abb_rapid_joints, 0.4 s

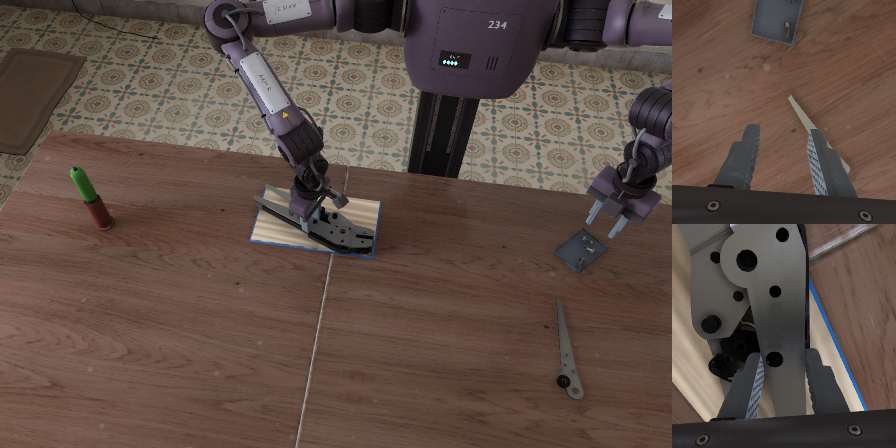R joints 86 72 -113 117 -66 -13 65, 361 -314 54, 0 0 -100, 92 -39 0, 33. L joints 132 60 -127 116 -82 18 105, 425 291 255, 0 0 -100, 59 81 0, 38. Torso joints 728. Base. Camera 1149 -153 1170, -58 -7 -81, -14 99 1
T_ROB_R: MoveAbsJ [85.8,72.4,-112.5,116.7,-66.2,-13.0,64.6], vmax, fine, tool0;
T_ROB_R: g_MoveTo 33.0;
T_ROB_L: MoveAbsJ [132.1,60.1,-127.1,116.4,-81.8,17.8,105.2], vmax, fine, tool0;
T_ROB_L: g_MoveTo 38.2;
Set_torso [728.1];
Set_base [0.0,0.0,0.0];

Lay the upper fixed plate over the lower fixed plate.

T_ROB_R: MoveAbsJ [85.1,72.0,-112.6,116.2,-65.2,-13.2,64.4], vmax, fine, tool0;
T_ROB_R: g_MoveTo 23.2;
T_ROB_L: MoveAbsJ [132.1,60.2,-127.1,116.5,-81.7,17.8,105.2], vmax, fine, tool0;
Set_base [0.0,-0.1,0.0];
